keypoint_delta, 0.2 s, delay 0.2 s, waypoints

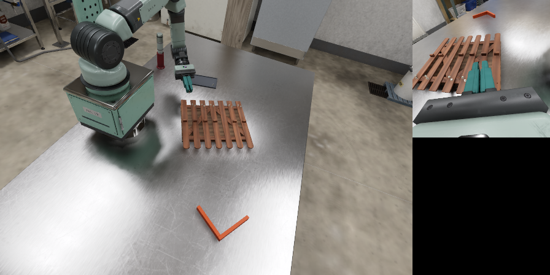R 1 671 876, 30 34 -89, -95 0 -32, 6. Camera 773, 9 75 65, 99 -12 0

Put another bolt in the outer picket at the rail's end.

R501563487465468477474468487
